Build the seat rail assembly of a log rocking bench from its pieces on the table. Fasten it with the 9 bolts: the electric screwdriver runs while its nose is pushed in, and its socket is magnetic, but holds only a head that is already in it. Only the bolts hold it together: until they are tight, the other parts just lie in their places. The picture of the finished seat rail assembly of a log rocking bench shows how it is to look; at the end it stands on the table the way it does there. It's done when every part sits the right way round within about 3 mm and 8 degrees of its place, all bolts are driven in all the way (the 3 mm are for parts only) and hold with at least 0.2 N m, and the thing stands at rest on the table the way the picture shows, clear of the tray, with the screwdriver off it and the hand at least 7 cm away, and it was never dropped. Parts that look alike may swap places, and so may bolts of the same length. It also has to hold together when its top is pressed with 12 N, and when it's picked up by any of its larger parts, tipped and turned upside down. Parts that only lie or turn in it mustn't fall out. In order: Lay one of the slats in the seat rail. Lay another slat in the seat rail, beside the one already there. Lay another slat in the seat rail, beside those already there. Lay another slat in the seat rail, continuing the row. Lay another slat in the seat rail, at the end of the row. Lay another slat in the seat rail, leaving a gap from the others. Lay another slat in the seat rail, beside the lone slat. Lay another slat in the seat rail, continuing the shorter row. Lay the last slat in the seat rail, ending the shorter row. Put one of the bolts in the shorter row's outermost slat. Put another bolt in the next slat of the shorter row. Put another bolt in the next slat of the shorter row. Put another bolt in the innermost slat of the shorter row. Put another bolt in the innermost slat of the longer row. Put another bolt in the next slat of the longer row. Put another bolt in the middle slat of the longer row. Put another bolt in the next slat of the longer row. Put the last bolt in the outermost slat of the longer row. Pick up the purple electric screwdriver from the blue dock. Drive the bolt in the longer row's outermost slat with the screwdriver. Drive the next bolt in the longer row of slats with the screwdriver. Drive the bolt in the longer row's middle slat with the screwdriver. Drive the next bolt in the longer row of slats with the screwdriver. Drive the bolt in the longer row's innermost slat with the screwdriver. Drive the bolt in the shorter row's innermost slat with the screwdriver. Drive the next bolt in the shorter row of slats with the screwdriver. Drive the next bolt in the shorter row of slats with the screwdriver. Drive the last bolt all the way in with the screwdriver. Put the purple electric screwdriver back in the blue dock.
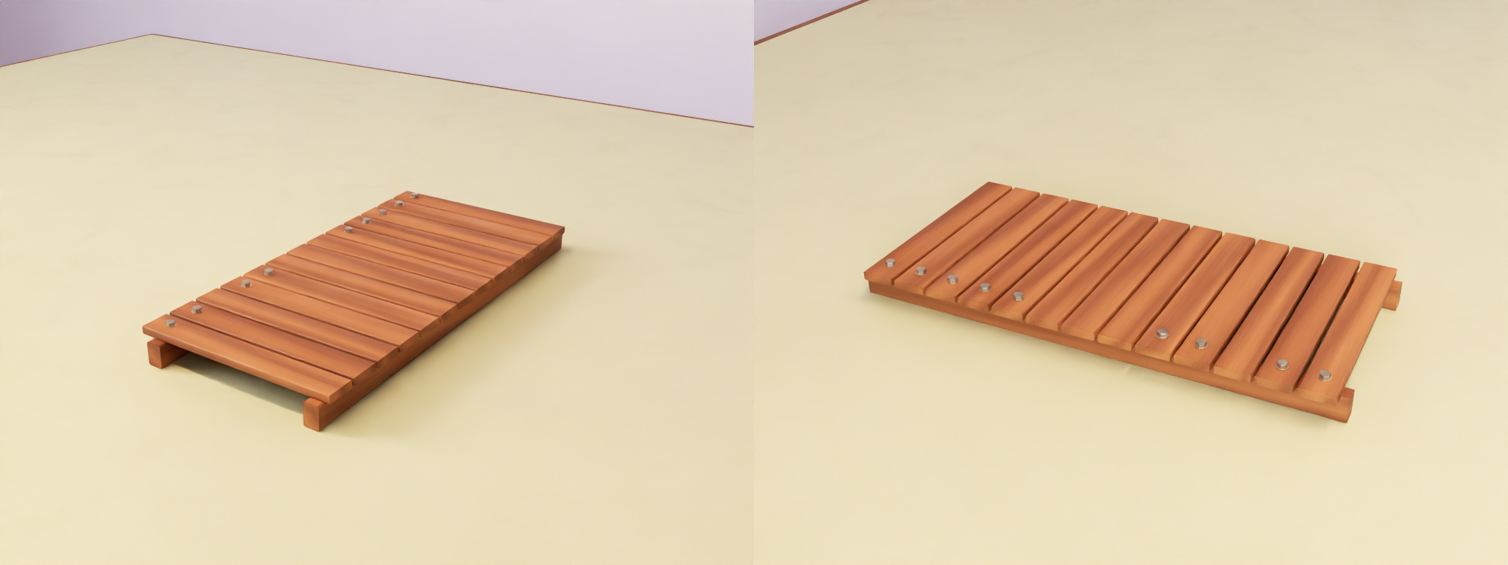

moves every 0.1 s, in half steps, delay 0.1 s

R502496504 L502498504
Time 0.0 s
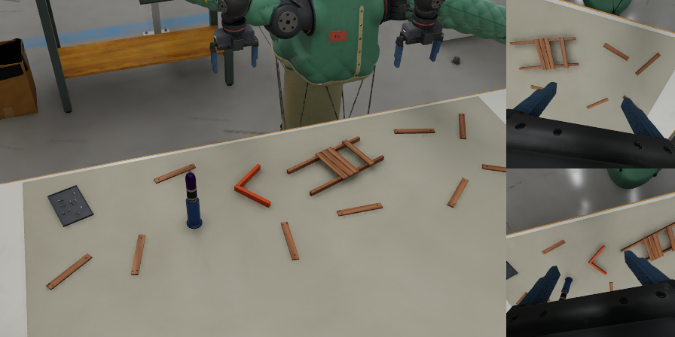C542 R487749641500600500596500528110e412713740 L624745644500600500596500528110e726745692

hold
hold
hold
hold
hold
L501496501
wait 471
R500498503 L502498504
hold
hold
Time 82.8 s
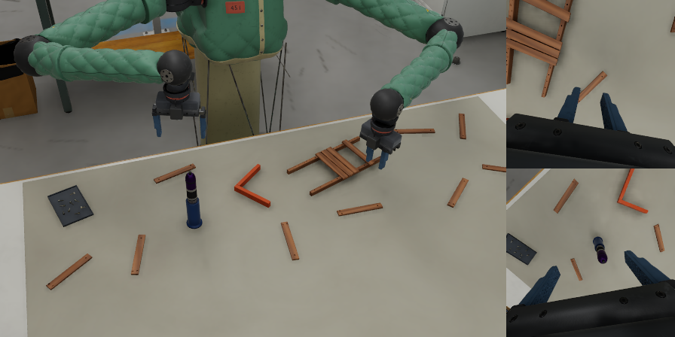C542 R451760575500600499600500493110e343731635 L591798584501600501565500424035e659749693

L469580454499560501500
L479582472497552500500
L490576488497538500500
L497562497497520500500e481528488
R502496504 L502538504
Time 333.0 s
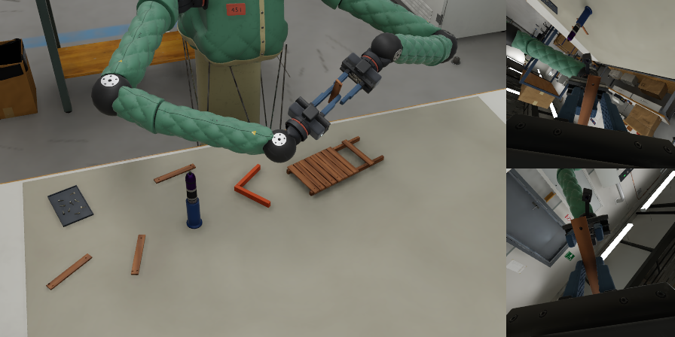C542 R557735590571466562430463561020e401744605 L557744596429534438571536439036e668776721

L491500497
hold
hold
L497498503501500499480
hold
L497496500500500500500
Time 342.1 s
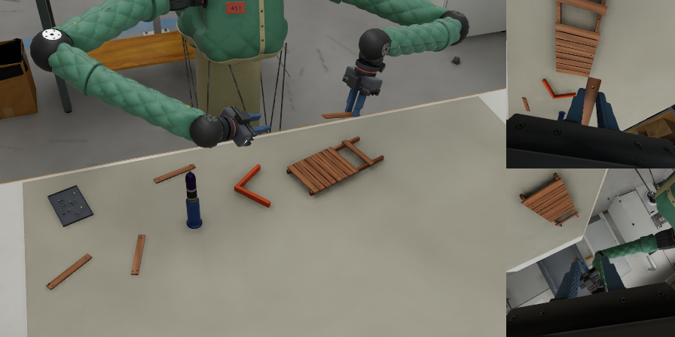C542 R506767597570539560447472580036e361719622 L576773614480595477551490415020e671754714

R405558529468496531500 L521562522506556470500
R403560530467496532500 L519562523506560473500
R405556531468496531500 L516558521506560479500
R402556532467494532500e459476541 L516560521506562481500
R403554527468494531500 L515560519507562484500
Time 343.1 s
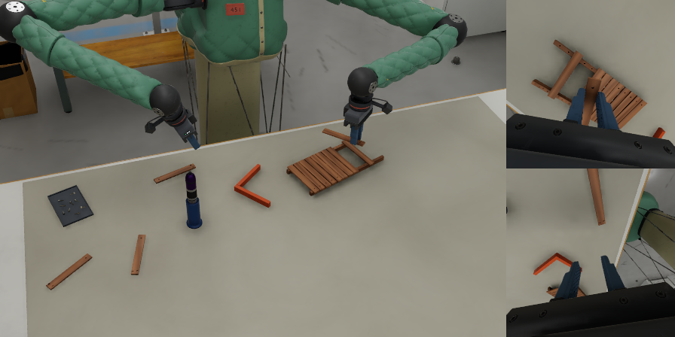C542 R453798612528593523451493587036e329713651 L584807623503600494440497420020e671758716

R414570524469494534500e474540528 L509566508503556497500
R442576515473496529500 L504558507501536499500e494524500
R461586507478496526500e511528483 L503546506500516500500
R479576502486498517500 L502532504
R496544499e516518477
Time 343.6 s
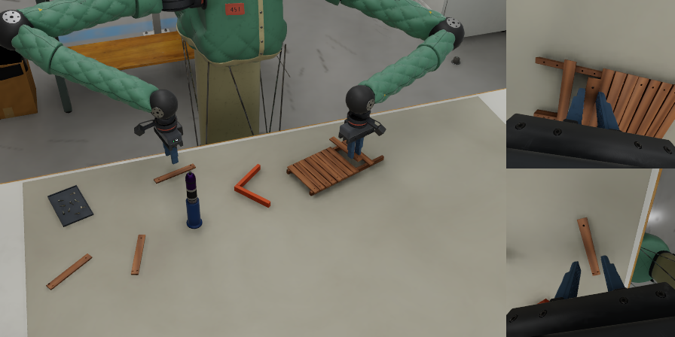C542 R436819615502600501448500585036e323724658 L585823625503600496417500445020e670763718

R499528504
hold
hold
hold
L501498501
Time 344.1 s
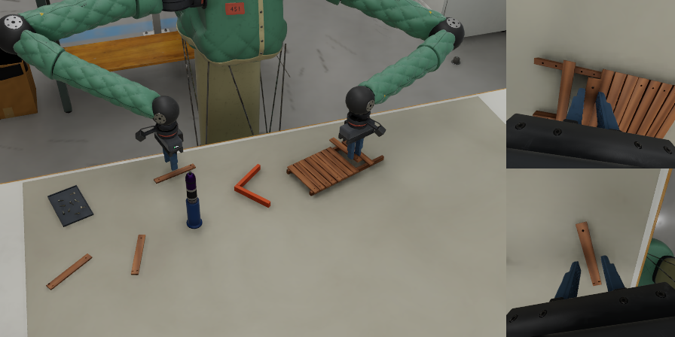C542 R436824615501600500448501586036e324727657 L585823624503600495417500445020e670763718

hold
hold
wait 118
L501498501
R504512504 L505508494
R509530505 L512518487
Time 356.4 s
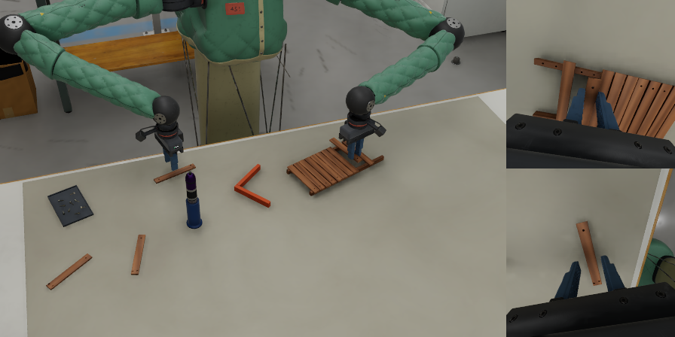C542 R436824615501600500448501586036e324727657 L585823624503600495417500445020e670763718

R510536504 L511520488
R507534504 L504516496
R503526503 L500510500
R502516504 L500506503500500500500
R502506504 L500504503
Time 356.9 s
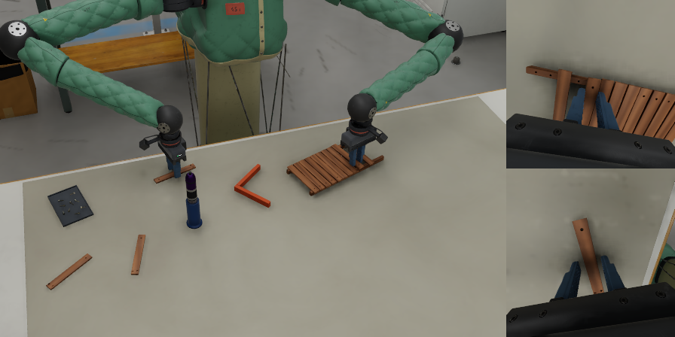C542 R437833616501600500448500586036e326729653 L587828622503600495417500445020e670765718

R500500503
L501498501
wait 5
R501496501500500500479 L500498503500500500514
L500498503500500500505
hold
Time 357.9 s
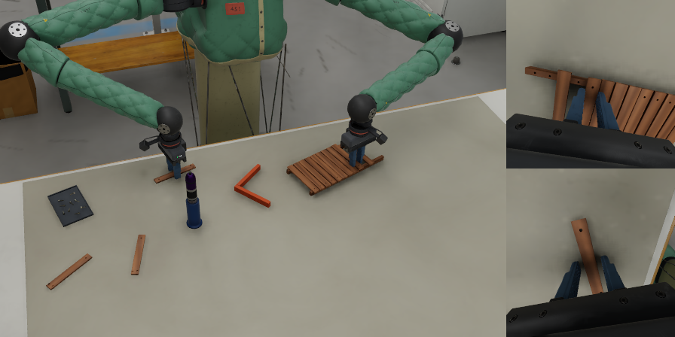C542 R437834616501600500448500586036e327730653 L587829622503600496417500445020e669765718

hold
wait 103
L501496501
R500478503 L501478501499500504500
R503452503 L499454501498500511511
R513424501504504490500 L493434499492498529500
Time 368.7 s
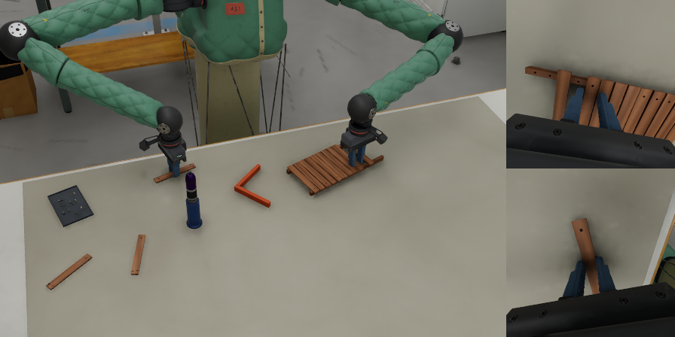C542 R437833616501600500448500586020e326729653 L586827622502600496417499445025e670765718

R524406498509510476500e480482528 L484424496486496550500
R541402489513514463500 L478420491486492561500
R557408477516516457500 L471420484488488563500
R572420466518518454500 L462424476492484564500
R586426460520518455500 L458422469496480562500
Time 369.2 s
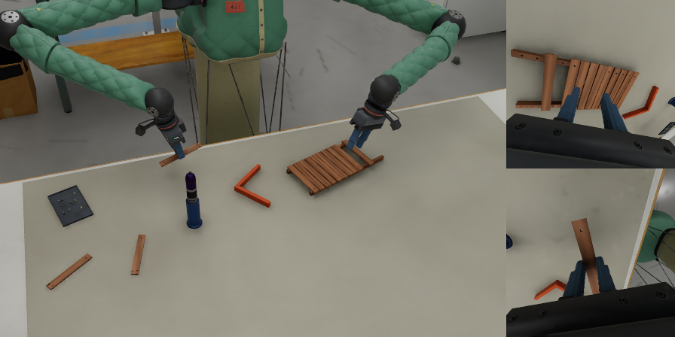C542 R446810613525597507457504590020e321726661 L581808620461591485429460442036e675762731

R592432460521516454500e530494459 L455424466502478562500
R595434460521514454500 L455428466509476561500
R594434462523514455500 L454428468517474557500
R592434463525514455500 L452430466524474556500e485542469
R589432463527514457500e539516452 L455432463531474551500
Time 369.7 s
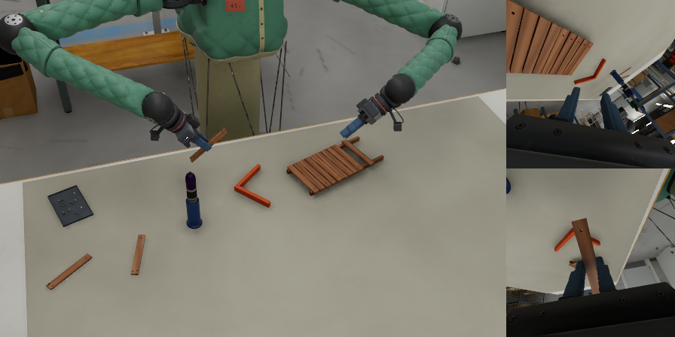C542 R470792602563576519472500596020e327725653 L569789611423560476473436428036e673769733

R588430462527512457500 L455434463538476547500e479528455
R589426460527510457500e551524446 L456430465542478542500
R591432459528510455500 L454440468547478541500e478522447
R591424459530508457500e559542443 L455430466548480537500
R588432462533506456500 L455444469553482534500
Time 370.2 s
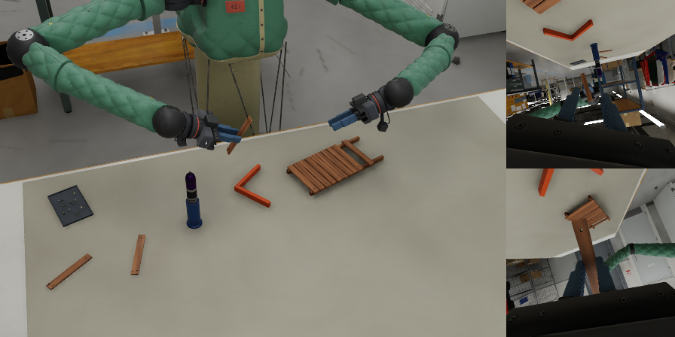C542 R493773591588540526479485597020e337732641 L557771600410533473514464408036e669772723

R587426463530506457500 L456440467555484529500
R590434469530504457500 L449452469557484526500e480480440
R587440477530502459500 L442462471555486524500
R580448487527500462500 L438478472552488521500e475478439
R566462499520500472500 L441492478539490514500
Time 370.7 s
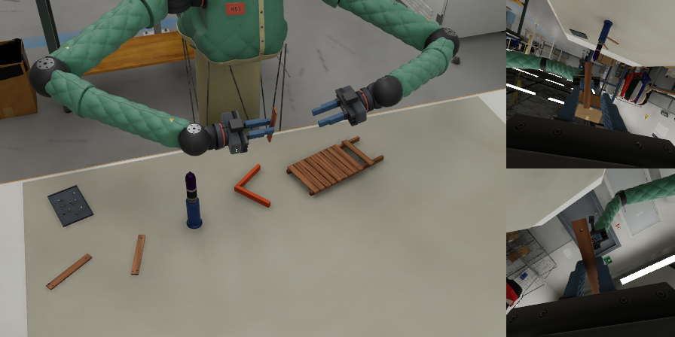C542 R516755581596497528473467590020e353748628 L544758591406523473531519407036e665768709

R548480510512500484500 L453502486
R530490512505500491500 L469502495504498501500
R514496508
hold
R502498504500500500500
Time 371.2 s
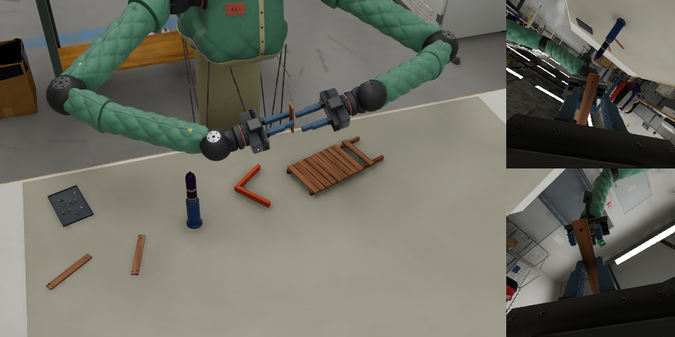C542 R528750581594479527467463587020e363758624 L533758587406521473534538414036e661765701

L500498503
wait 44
L500498503
L490500502
L479504499497500500500
L473504497
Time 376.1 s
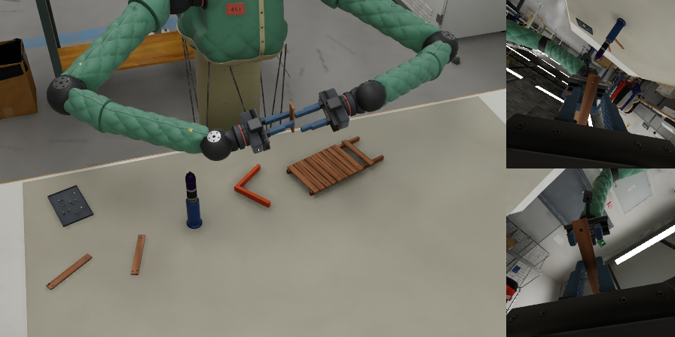C542 R528750582594479527467462587020e363758624 L532758587406521473534538414036e661765701

L479502496
L489498498
hold
hold
L502496504500500500480
hold
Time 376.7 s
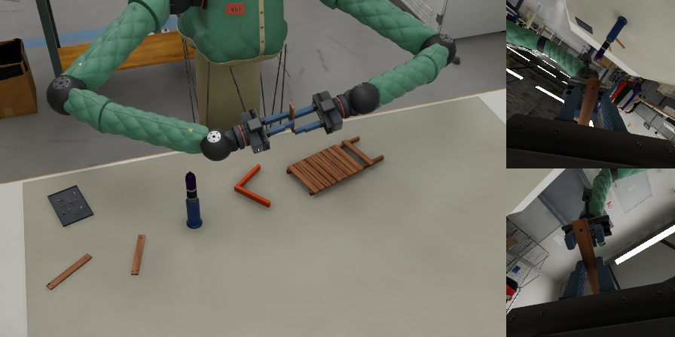C542 R528750581594479527467462587020e363758624 L528759586406521473534537413036e658766698

L500498503
hold
hold
hold
hold
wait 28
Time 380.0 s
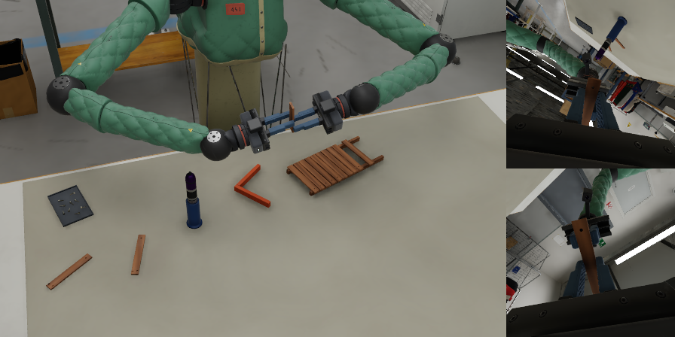C542 R528750581594480527467462587020e363758624 L528760586406521473534537413020e658766698

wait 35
R500496503500500500516
hold
hold
hold
R493500499 L509496505499500499500
R470504491494502503500 L530492512496500496500e510492512
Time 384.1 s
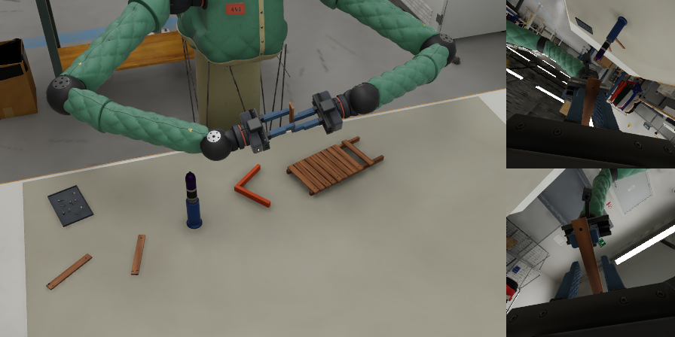C542 R528750581594480527467462587036e363758624 L528760586406521473534537413020e658766698

R444504483488502507500 L553494522490502485500
R421498476475502515500 L569508534479508467500
R408490466463502522500 L574528544470514453500
R405482461457502525500 L568542547467518447500e529460536
R408478458457500525500 L565552547469520449500
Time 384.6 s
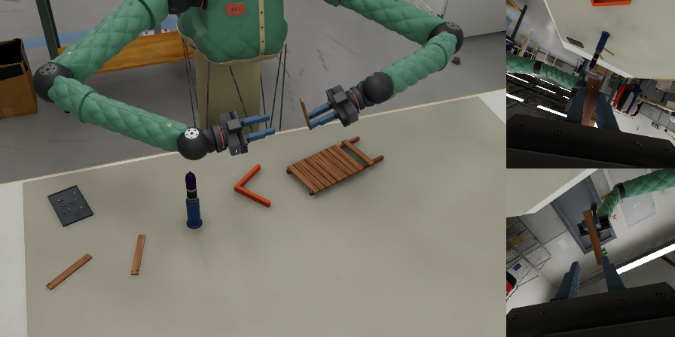C542 R511750575596494527472475593036e352748630 L542762593411537473535516407020e666758707

R412474456456496527500 L562554545471524449500
R415468456457494528500e488438507 L560558545474528449500e515472519
R412466456457492528500 L560558548476530447500
R409474456458490527500 L560558550477532448500
R405492455458486527500 L563560550480536448500
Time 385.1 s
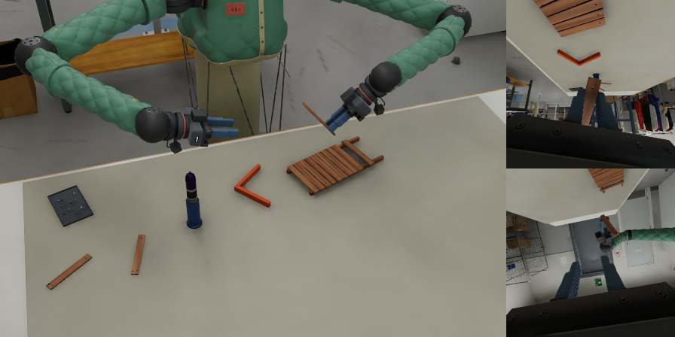C542 R487744563592528526471507595036e343731636 L558778605431569477510478403020e673749717

R408514455458484527500 L562558547484540450500e506482511
R409538456460482528500 L564558549487542449500
R418558462463480528500 L563556550490542452500
R427578467463478528500 L563560550493544452500
R435584470464478529500 L560562548496544455500
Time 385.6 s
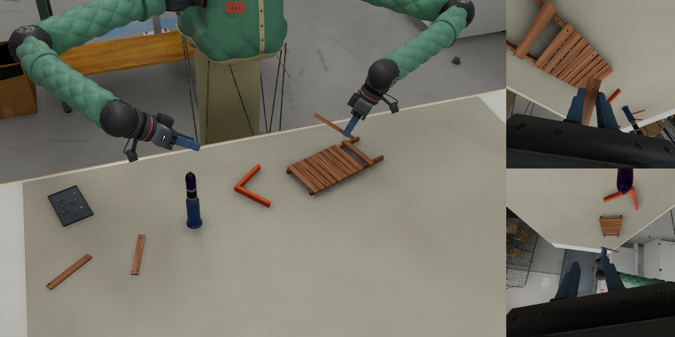C542 R461750551578559523452531582036e340725638 L575794617462591485462470413020e676744724

R438590472466476531500 L555568543500546456500e498496490
R438590472466474531500e516504485 L547574538503546456500
R440586474468472531500 L533574526506542462500
R438580472471470531500 L522570515506534470500e482512461
R435586472473470532500e521508481 L512560508505518483500
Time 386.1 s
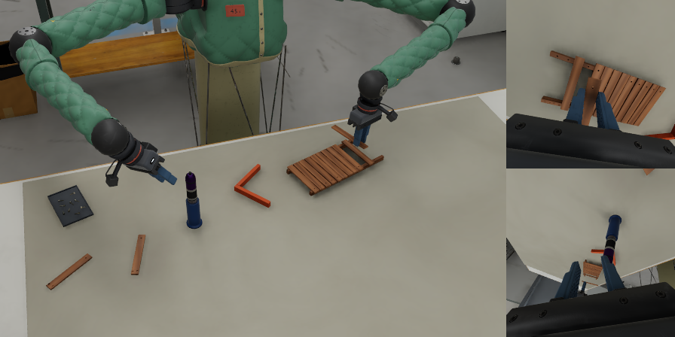C542 R444774542554583515426537557036e340726638 L589813627496600494422493438020e676745723

R433590473474468533500 L502544504e489516479
R435592472477468533500e523522478 L502524504
R440584471480466533500
R444598478481466535500
R457594482483468533500
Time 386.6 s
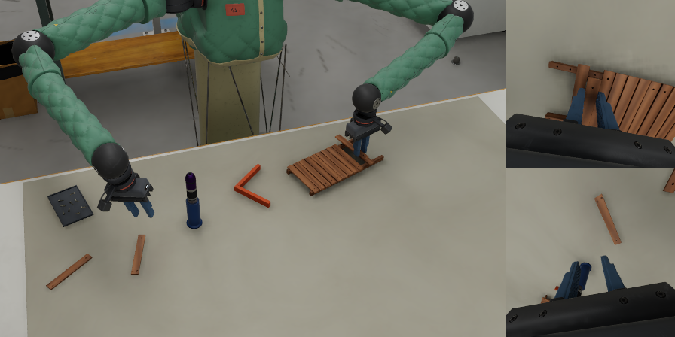C542 R425799534523597508405521524036e343728635 L590823628503600497417501444020e675747720

R471590490487472529500
R487580496491480522500e534518472
R497560500495490511500 L500498503e495502490
R499540501499496504500e523516481
R499522504
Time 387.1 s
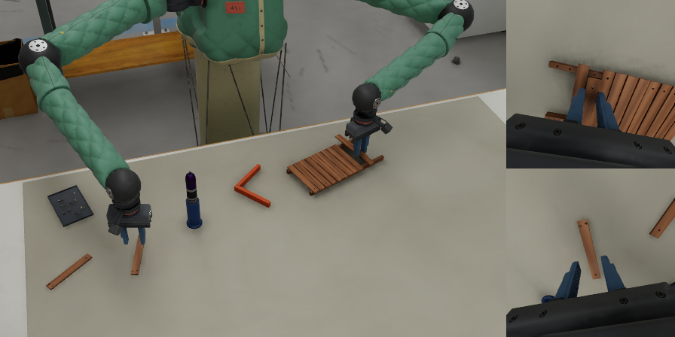C542 R418821530501600500400501502036e347733632 L590823628503600497417501444020e674746720

hold
L500496503
hold
hold
hold
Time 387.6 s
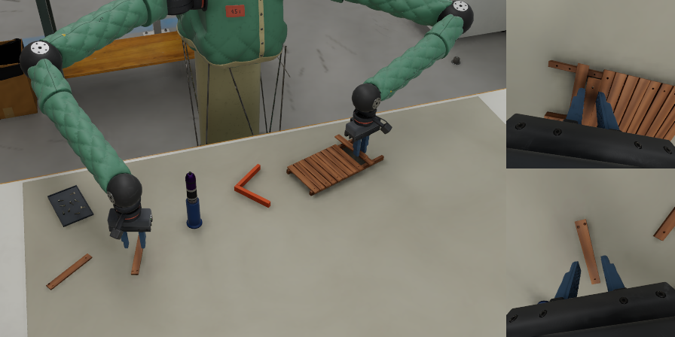C542 R418824531500600500400500501036e348733631 L590823628503600497417501444020e675748720

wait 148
R501498501 L501498501
R503514506 L507508493497500500500
R503532508 L511520485
R503538508 L508522488499500499500
R503534506500502500500 L503516494
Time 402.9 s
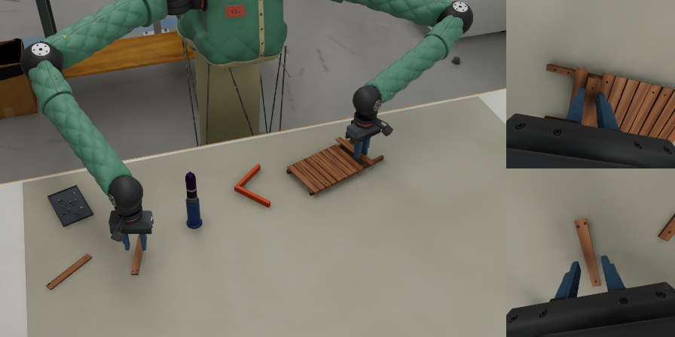C542 R418828531500600501400500501036e348735631 L591825626503600496417500444020e674749720

R503522503 L500508500
R500514503 L500506503
R500506503 L500504503
hold
hold
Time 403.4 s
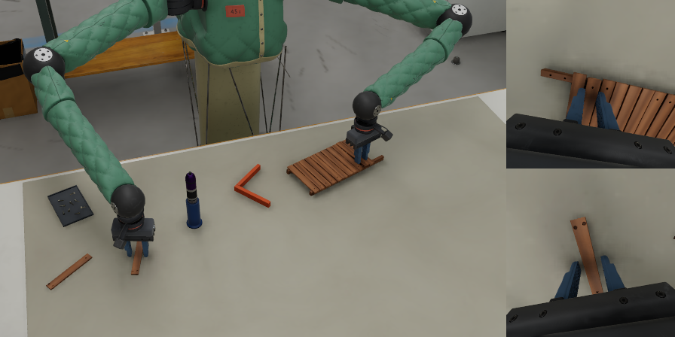C542 R419835532500600501400500502036e349738630 L591829625504600495417500444020e674750719

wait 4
R500494503500500500479 L500498503499500501515
L500498503499500501505
hold
hold
hold
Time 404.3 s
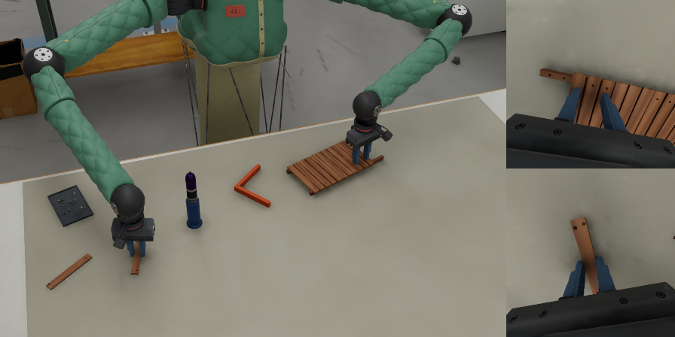C542 R418834532500600501400500502020e349738630 L591829625503600495417500444027e674750719

hold
hold
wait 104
R501486501 L501486501500502500500
R500460503 L501462501500506500500
R503432506501508496500 L497434500497510506511
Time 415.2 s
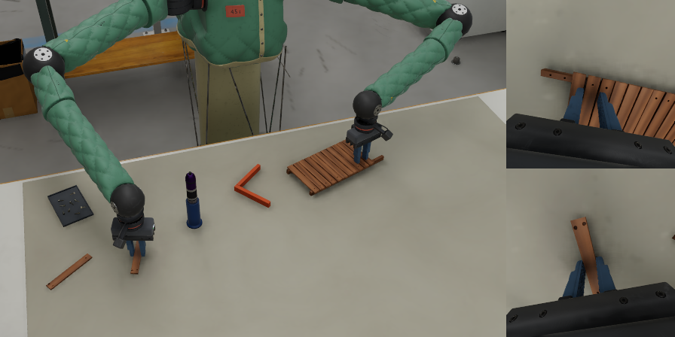C542 R419833531500600501400500502020e349737630 L591827625503600495416500445025e674750719

R513410509507524487500e499478501 L490414493493518516500
R524396512511538477500 L481402485491522527500
R536398514515548473500 L469404471488520533500
R545404520519554471500 L460410457487516537500
R553402522522554471500 L454410446487512540500
